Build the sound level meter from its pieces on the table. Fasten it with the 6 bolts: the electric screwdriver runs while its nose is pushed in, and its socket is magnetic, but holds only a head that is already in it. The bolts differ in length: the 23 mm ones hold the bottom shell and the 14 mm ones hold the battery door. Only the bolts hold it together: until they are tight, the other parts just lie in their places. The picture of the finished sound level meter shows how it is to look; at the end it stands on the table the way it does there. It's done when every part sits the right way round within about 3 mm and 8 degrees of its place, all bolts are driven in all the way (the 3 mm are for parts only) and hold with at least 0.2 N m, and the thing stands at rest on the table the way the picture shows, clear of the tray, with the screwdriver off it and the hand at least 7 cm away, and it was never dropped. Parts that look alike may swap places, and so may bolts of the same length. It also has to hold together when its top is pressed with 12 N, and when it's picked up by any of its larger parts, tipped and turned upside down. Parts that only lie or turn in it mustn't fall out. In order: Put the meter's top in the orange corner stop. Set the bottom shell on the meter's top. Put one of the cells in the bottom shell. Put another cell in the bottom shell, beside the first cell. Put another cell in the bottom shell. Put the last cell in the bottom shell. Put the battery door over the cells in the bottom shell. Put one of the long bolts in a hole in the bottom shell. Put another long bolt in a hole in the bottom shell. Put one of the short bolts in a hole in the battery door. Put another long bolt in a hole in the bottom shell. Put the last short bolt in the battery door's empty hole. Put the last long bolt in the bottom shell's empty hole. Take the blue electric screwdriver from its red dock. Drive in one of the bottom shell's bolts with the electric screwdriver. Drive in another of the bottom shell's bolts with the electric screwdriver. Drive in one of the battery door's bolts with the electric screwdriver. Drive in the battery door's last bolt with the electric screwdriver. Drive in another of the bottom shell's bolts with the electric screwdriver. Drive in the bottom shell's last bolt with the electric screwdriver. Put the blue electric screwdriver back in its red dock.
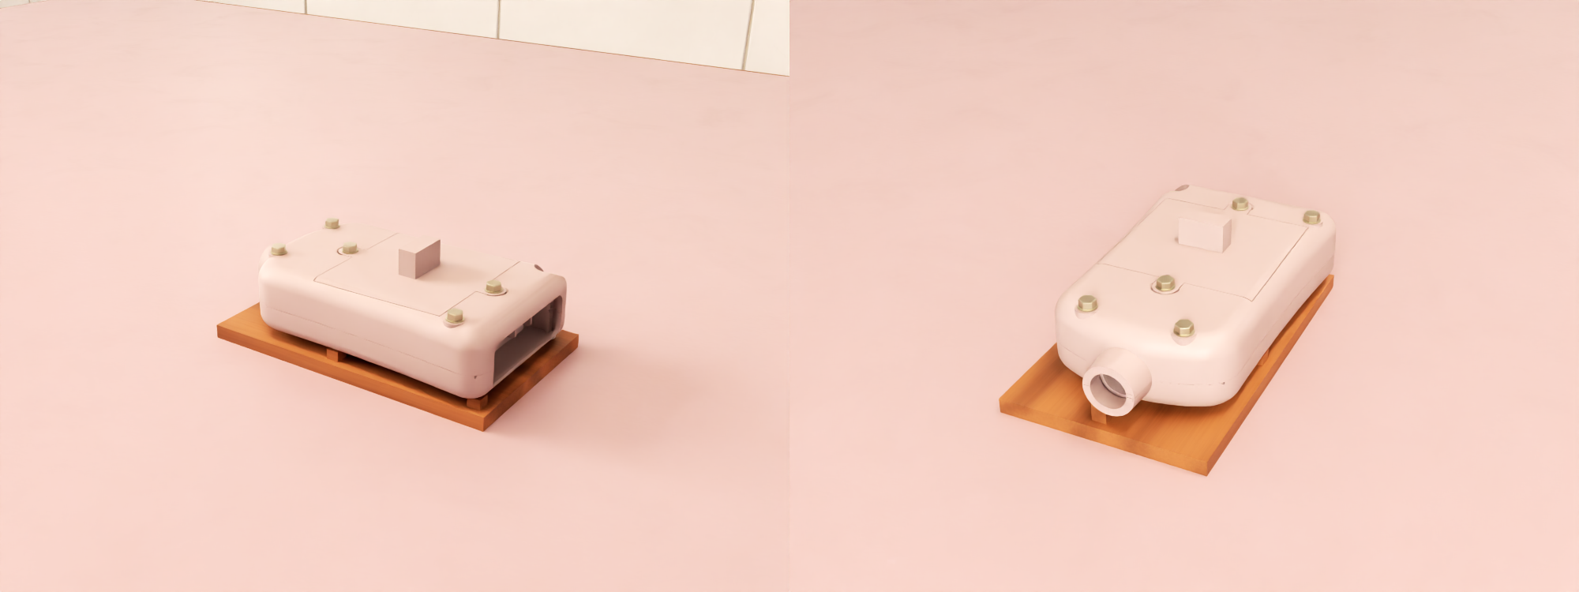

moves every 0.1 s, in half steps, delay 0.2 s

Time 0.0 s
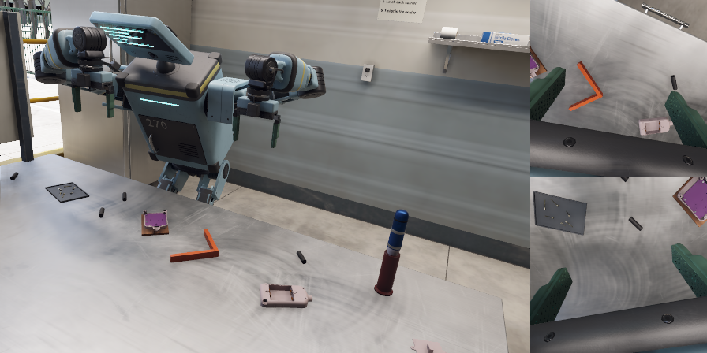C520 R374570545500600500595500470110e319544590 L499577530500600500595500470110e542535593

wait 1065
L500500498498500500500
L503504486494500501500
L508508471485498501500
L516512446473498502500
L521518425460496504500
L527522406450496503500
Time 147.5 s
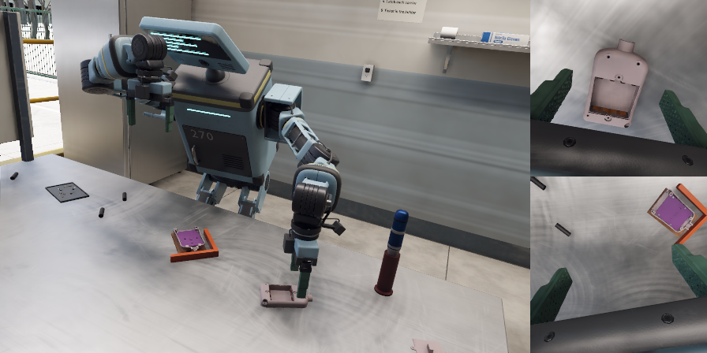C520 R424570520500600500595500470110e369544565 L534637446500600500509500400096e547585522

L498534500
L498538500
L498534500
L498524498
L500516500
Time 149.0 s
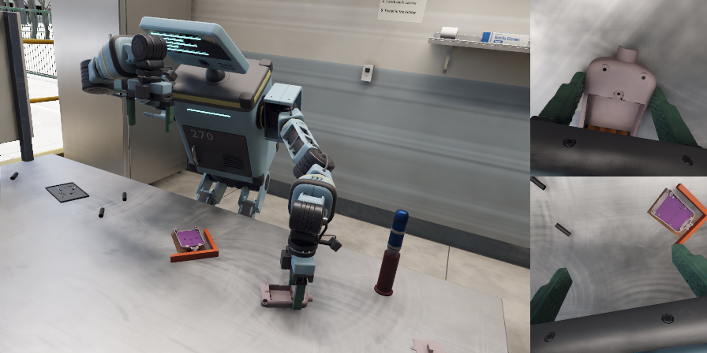C520 R424570520500600500595500470110e369544565 L533648446500600500509500400069e545589523

hold
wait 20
L498494500
L498486500
L500470500
L500454500e515478499
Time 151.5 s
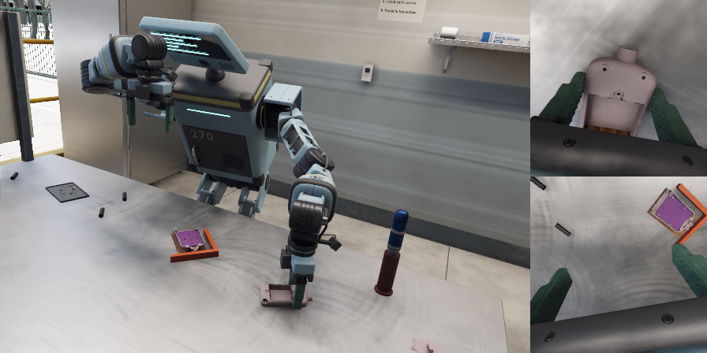C520 R424570520500600500595500470110e369544565 L533646446500600500509500400068e545589523

L489444502498504500500
L474444505498510500500
L453452510498520500500
L431464516498528500500
L415478522498534502500
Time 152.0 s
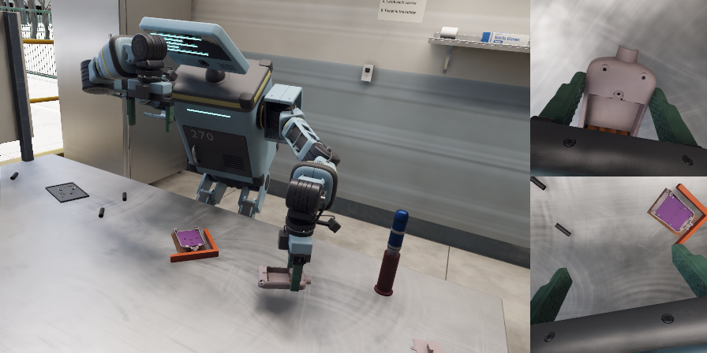C520 R424570520500600500595500470110e369544565 L526632448500600498498498400068e548584522

L405488531498540502500
L402496536500542500500
L403498540500540500500e480508496
L404500545500538502500
L406498547500538502500
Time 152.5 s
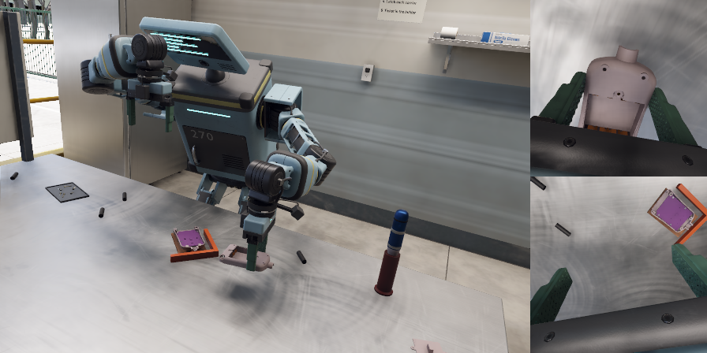C520 R424570520500600500595500470110e369544565 L500630457499600496462496408068e544587522

L407498551500538502500
L408500554500540500500
L412502557500540500500
L413502561502538500500
L416504566502538502500e468506497
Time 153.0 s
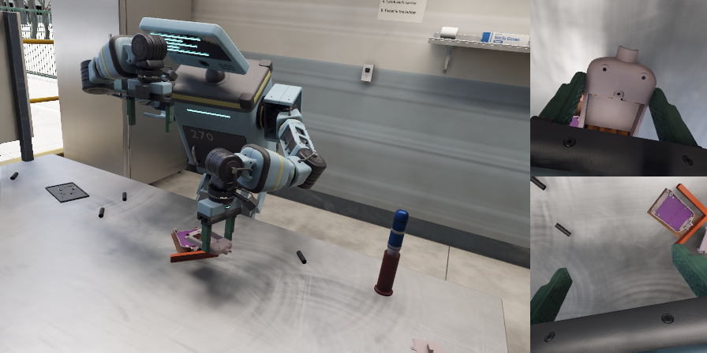C520 R424570520500600500595500470110e369544565 L477630470497600496433496426068e537590521

L420504568500538502500
L428506566500536500500
L435514562502532500500
L451520549502524500500
L466524534502518502500
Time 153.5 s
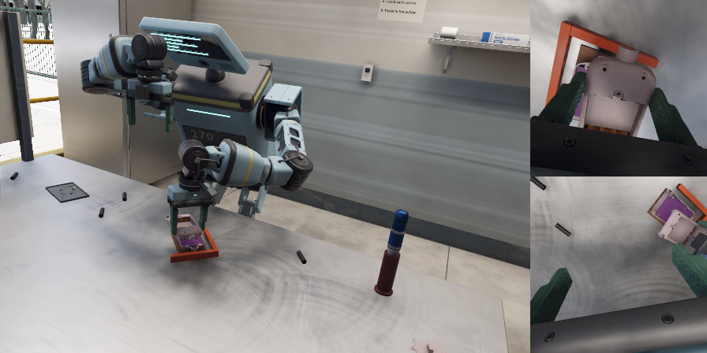C520 R424570520500600500595500470110e369544565 L455632489496600498411496454068e527593520

L482524519
L494520507500504500500
L500510500
hold
hold
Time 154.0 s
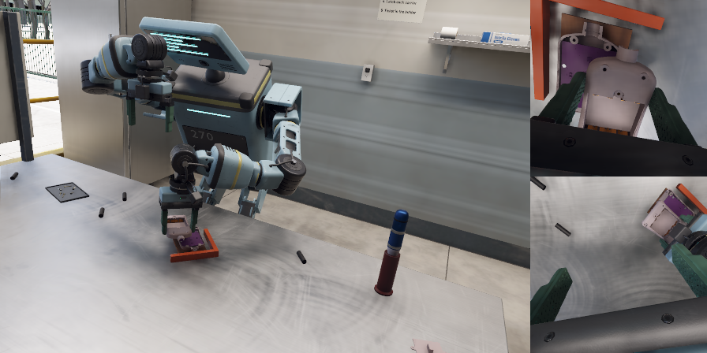C520 R424570520500600500595500470110e369544565 L452637492495600499408495460068e525596521

L500500500
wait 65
L506502501
L516506501
L528510502
L538512504500502500500
L534514505
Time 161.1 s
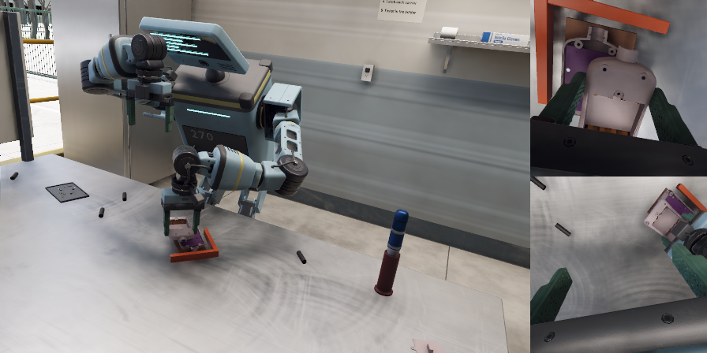C520 R424570520500600500595500470110e369544565 L456639493496600499408495460068e528597522

L524516503
L512516503
L504512501
L502508500
L502504500
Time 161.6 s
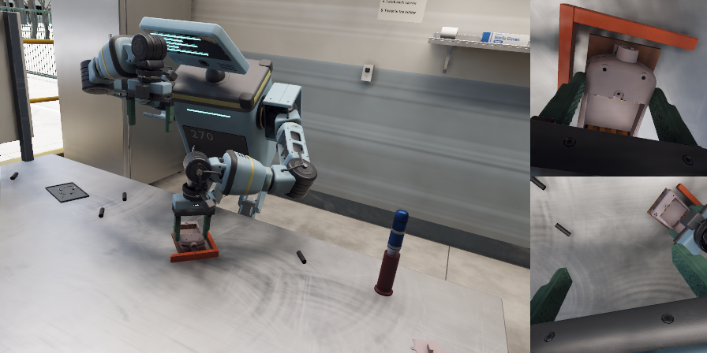C520 R424570520500600500595500470110e369544565 L460642494495600499408495461068e534599523

L502502500
L503500503
hold
L502500502
L500500502
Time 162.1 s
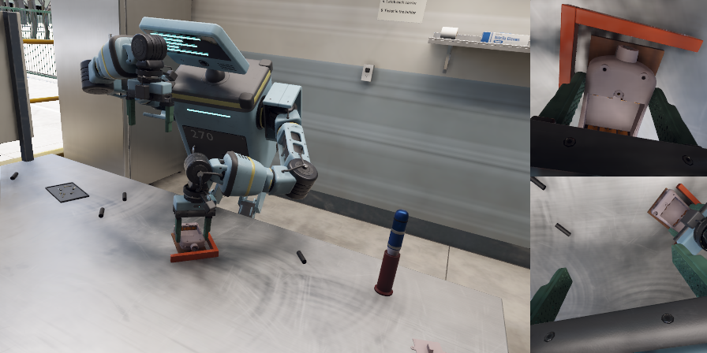C520 R424570520500600500595500470110e369544565 L461643494495600499408495461068e534599524

L499502504
hold
L497500503
hold
L499500504498498500500
hold
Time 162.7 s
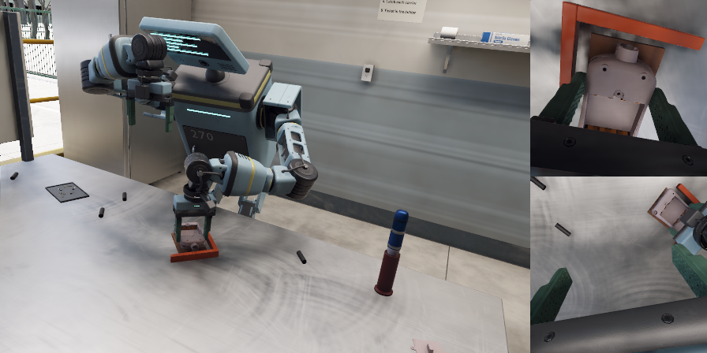C520 R424570520500600500595500470110e369544565 L461643495496600499408496461068e534599524

L503502503500496500500
hold
L503502503500498500500
L503502503500498498500
L504502501500498498500
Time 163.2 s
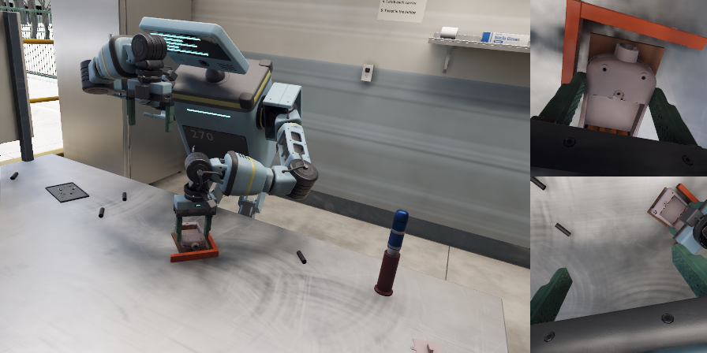C520 R424570520500600500595500470110e369544565 L461643495496600498409495459068e535599524

L504502501500498498500
hold
hold
hold
hold
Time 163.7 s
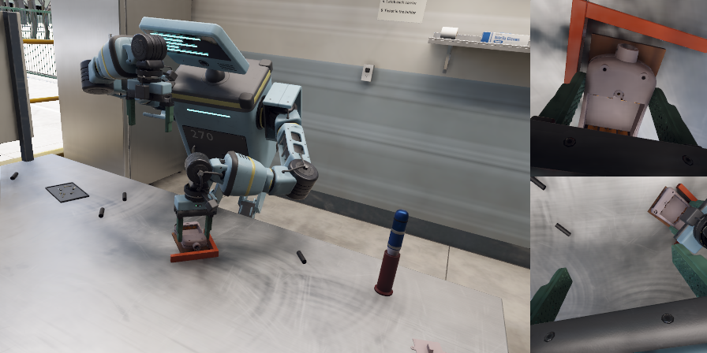C520 R424570520500600500595500470110e369544565 L462643495497600499410497457068e535599524

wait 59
L500500500
L500500500498500502500
hold
L498500502
L498500502500500502500
L497500503
hold
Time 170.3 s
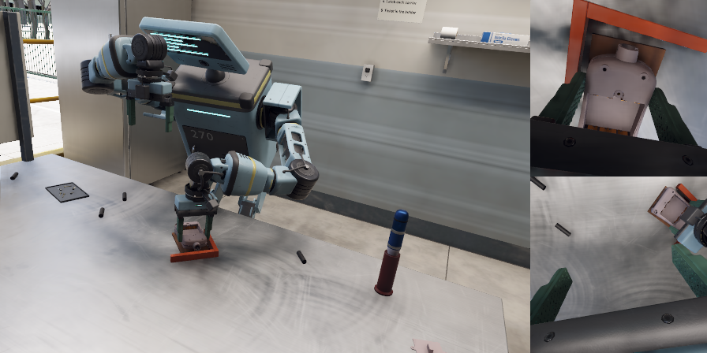C520 R424570520500600500595500470110e369544565 L462643496496600498410496457068e535600524

L500500502500498500500
L502500502
L503500503500496500500
L503502503500496498500
L504502501
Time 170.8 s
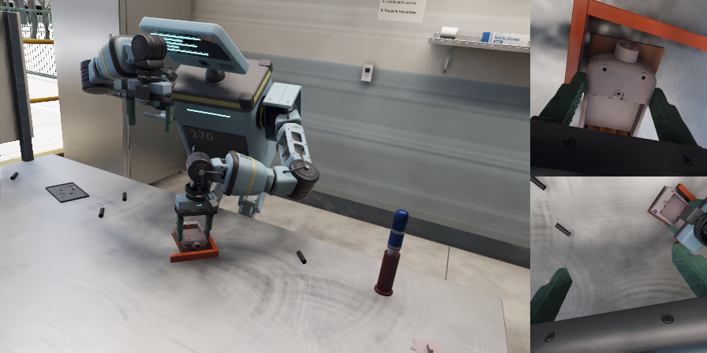C520 R424570520500600500595500470110e369544565 L462643496496600498410495456068e536600524

L504502501500498498500
hold
hold
hold
hold
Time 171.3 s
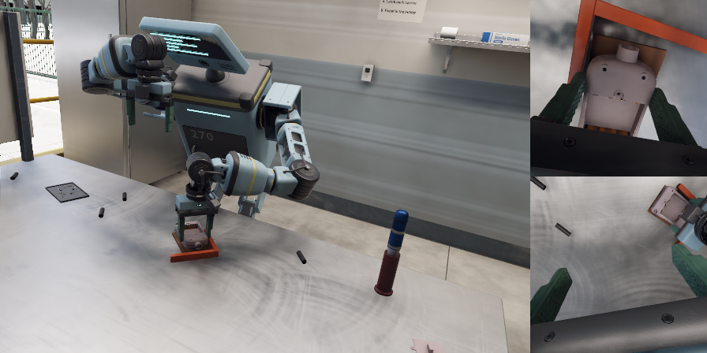C520 R424570520500600500595500470110e369544565 L463643496497600499411497454068e536600524

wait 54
L502500502500500500514
L502500502500500500511
L500500500
hold
L498500500500500500506
L499500506
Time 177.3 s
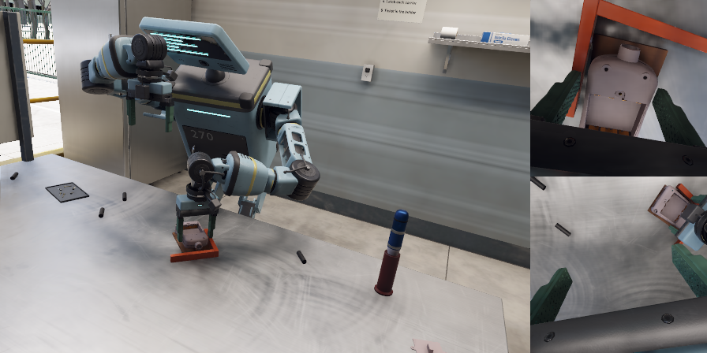C520 R424570520500600500595500470110e369544565 L463643497497600499411497454079e536600524

L501498513500500498511
L502498519
L502498521500500498510
L501498523501500496500
L501498523501500496503
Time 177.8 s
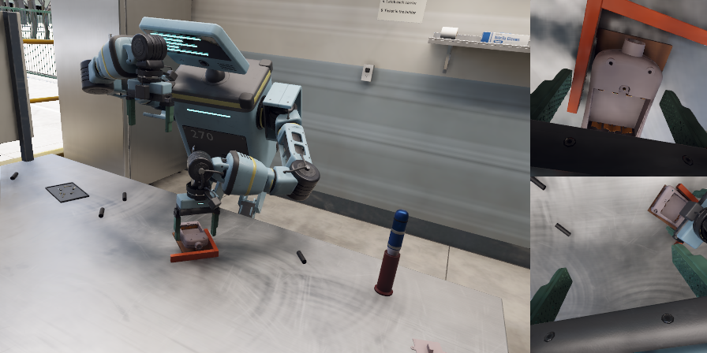C520 R424570520500600500595500470110e369544565 L463642500498600499411498454107e536600524

L504500517
L510500512
L512500509
L513502507
L513504507
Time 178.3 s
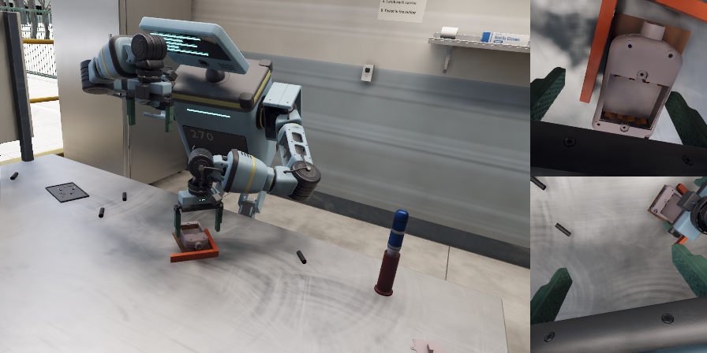C520 R424570520500600500595500470110e369544565 L464642504500600499411500454110e538601525

L513506505
L515508507
L518510510
L522514511
L526514514
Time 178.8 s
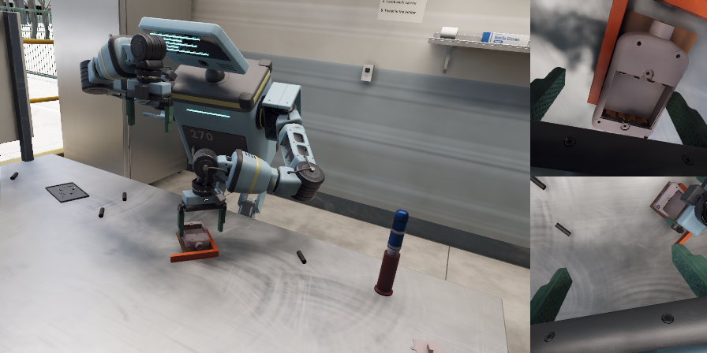C520 R424570520500600500595500470110e369544565 L466643505497600498411497454110e541601526

L526514514506498493500
hold
hold
hold
hold
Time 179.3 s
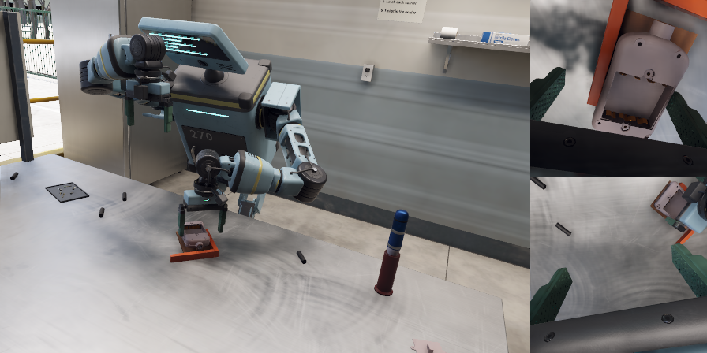C520 R424571520500600500595500470110e369544565 L466643505495600497411494454110e543602527

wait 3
L528516514
L528518512
L530522515
L532524515
L532528515
L533528515
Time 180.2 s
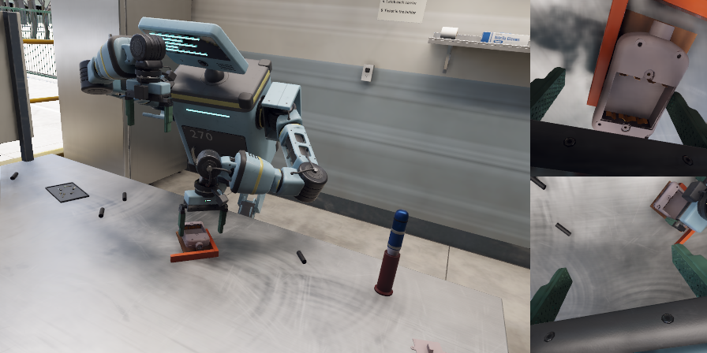C520 R424570520500600500595500470110e369544565 L466644505494600496411492454110e543602527

L533528515
L533528515
hold
hold
hold
hold
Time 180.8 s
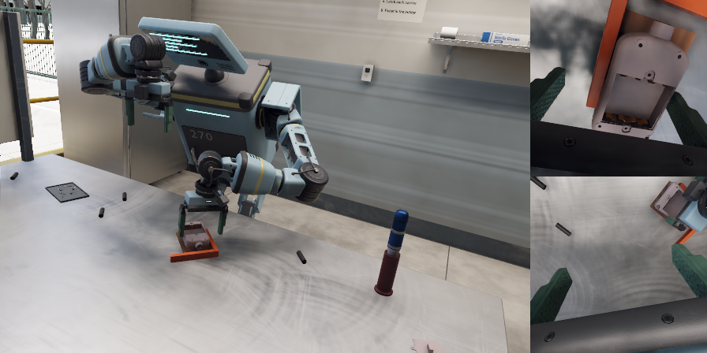C520 R424570520500600500595500470110e369544565 L466644505492600495411491455110e544603527

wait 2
L532526515
L530522513
L525514509
L517506508
L509500504e480488489
L502494500
L498492498
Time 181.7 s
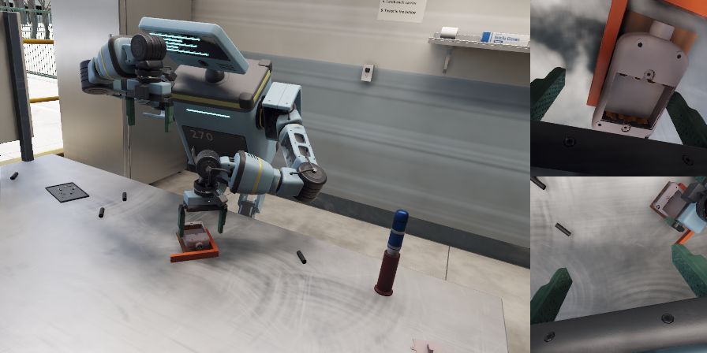C520 R424570520500600500595500470110e369544565 L466643505497600498411496454110e541601526

L495496495
L493498494
hold
hold
hold
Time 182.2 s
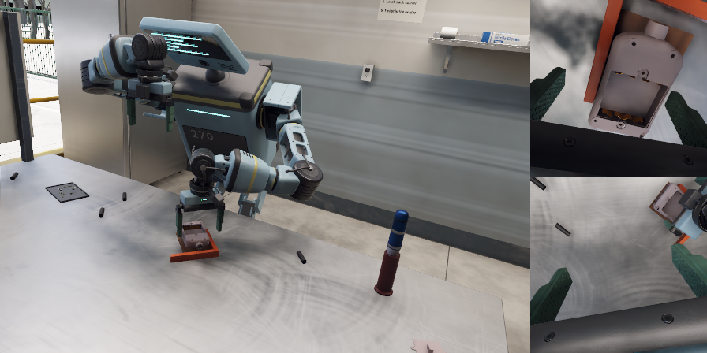C520 R424570520500600500595500470110e369544565 L464642504500600500412500453110e538600525

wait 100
R496506501500498500500 L500498500
R489516504502494498493e484500507 L500494500
R476532507503488497500e468500516 L498486500
R463548512505484497483e454500525 L498478500e500482492
R451564516505480497500e446502531 L500476502
